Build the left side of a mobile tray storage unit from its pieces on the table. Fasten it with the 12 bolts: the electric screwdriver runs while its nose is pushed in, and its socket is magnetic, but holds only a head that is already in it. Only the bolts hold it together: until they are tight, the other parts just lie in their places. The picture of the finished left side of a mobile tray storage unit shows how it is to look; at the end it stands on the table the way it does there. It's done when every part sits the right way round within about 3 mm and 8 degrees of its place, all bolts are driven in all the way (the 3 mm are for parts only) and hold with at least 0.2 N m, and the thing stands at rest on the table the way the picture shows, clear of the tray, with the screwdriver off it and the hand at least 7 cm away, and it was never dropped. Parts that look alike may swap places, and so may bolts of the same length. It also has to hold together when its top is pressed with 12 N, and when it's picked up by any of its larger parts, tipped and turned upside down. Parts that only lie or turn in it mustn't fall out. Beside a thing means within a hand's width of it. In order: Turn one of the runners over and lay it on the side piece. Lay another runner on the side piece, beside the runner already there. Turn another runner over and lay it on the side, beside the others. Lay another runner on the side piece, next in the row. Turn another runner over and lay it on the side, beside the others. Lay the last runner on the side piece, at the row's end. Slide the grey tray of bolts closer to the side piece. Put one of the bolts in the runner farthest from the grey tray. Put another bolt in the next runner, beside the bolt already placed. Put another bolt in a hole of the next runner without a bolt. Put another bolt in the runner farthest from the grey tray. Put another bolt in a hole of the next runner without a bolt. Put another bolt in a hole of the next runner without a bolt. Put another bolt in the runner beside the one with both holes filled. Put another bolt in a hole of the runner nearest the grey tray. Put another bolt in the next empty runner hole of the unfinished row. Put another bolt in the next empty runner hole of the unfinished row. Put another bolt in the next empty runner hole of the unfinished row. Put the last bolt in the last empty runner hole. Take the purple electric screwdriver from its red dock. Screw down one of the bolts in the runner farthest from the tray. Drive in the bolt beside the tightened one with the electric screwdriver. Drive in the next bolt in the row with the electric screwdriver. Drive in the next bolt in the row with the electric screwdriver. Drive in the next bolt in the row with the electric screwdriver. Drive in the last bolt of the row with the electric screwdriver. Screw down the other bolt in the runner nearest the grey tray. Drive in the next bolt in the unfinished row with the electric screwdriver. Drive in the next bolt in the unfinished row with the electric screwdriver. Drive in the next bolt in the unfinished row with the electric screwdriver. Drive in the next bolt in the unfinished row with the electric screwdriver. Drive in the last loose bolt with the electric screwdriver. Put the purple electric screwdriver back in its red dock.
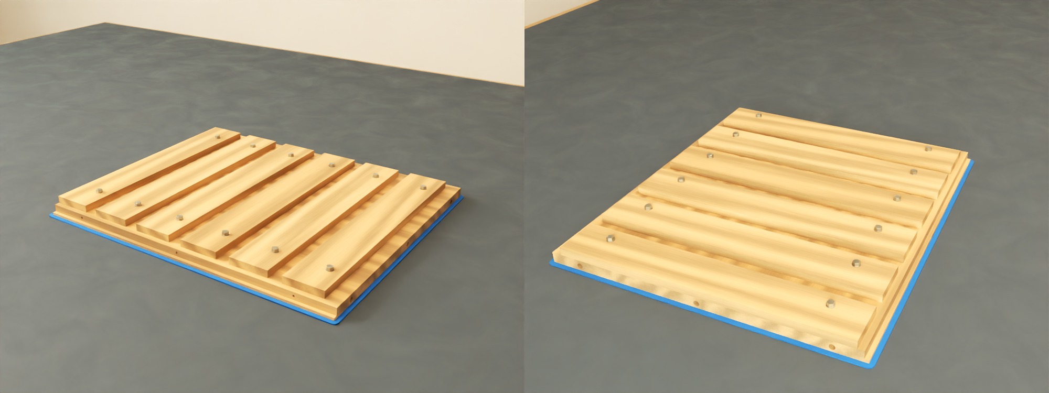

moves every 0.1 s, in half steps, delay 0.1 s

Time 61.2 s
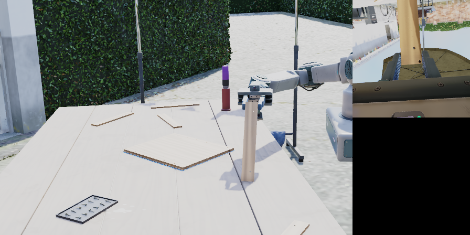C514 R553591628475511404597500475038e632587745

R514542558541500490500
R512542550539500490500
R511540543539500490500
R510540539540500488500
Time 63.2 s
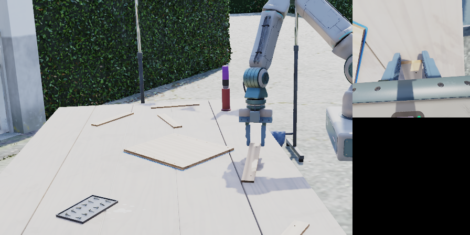C514 R560635658498600492597500475038e597502696

R503534503508500498514
R502518501
hold
hold
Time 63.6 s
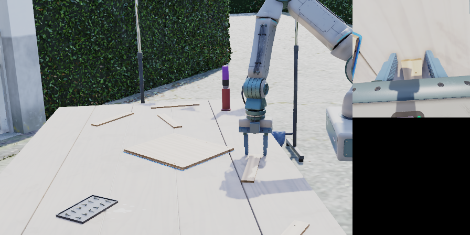C514 R560642659500600500597500475052e589505690

R499500496
R496496484
R492492469
R488492450
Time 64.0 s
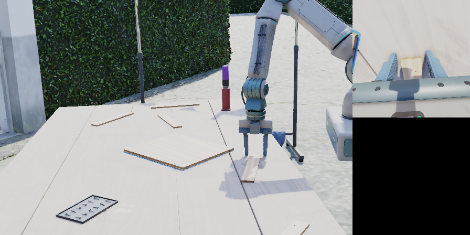C514 R560641657500600500597500475052e589505689

R487496437
R486498434
R485500440
R486504452e478514477
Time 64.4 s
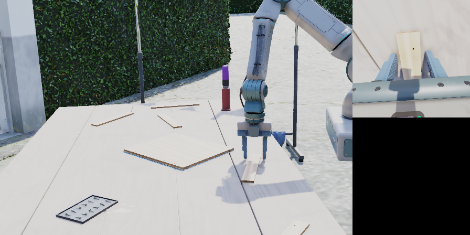C514 R557641645500600500597500475052e585506682

R489510466
R494508483
hold
hold
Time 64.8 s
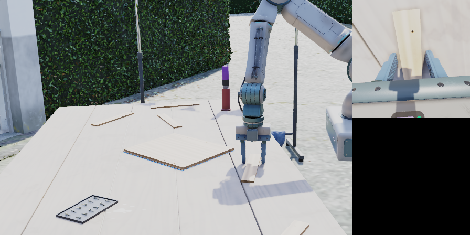C514 R555642639500600500597500475052e581508678

R500498502500500500460
R500500500500500500460
R502500500500500500463
hold
